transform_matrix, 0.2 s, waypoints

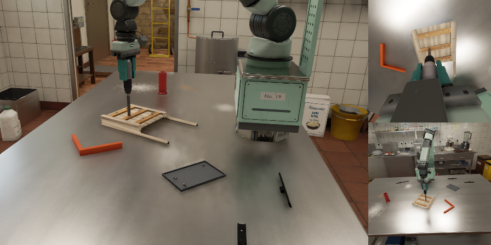R 490 15 187, -1 0 -100, -43 -90 0, 34. Camera 167 1158 469, 9 -93 -36, -99 -11 3
matrix: 0.905 -0.426 -0.007 0.490 -0.426 -0.905 0.002 0.015 -0.007 0.001 -1.000 0.187; gripper: 0.034

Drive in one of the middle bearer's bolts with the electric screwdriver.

matrix: 0.905 -0.426 -0.007 0.489 -0.426 -0.905 0.001 0.015 -0.007 0.003 -1.000 0.181; gripper: 0.000
